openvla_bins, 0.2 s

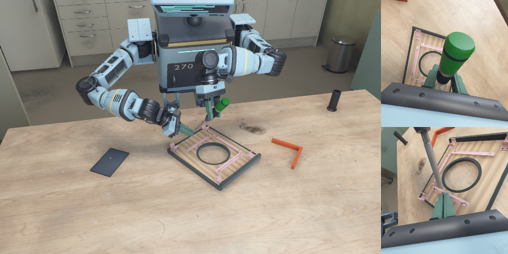R -2 23 1267, 76 42 50, -7 81 -58, 2. L 90 -44 1153, 15 96 22, -72 26 -64, 31. Base. Camera 876, -1 -80 -60

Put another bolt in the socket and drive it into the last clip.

128 128 128 128 128 128 0 127 128 128 128 128 128 0 128 128 128
